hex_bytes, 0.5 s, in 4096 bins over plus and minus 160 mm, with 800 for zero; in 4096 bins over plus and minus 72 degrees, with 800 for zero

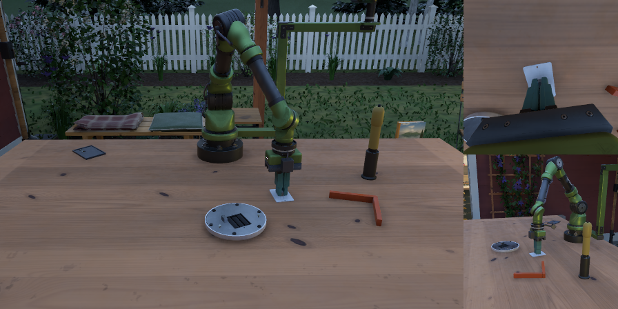R 146 522 993, 0 100 0, 98 0 18, 7. Camera 539, 0 38 92, 100 0 0

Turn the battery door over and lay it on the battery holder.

73972269C7FE7FF7CBF41
